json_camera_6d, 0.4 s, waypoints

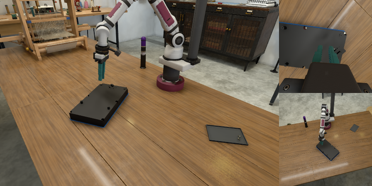R -203 -83 949, -13 85 51, 27 -46 84, 16. Camera 538, 1 -86 -52
{"arm": {"position": [-0.203, -0.083, 0.949], "rotation": [-0.954, -0.251, 0.167, 0.270, -0.463, 0.844], "gripper": 0.016}}

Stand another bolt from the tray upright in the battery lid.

{"arm": {"position": [-0.141, -0.005, 0.844], "rotation": [-0.991, -0.131, 0.028, 0.088, -0.475, 0.876], "gripper": 0.016}}
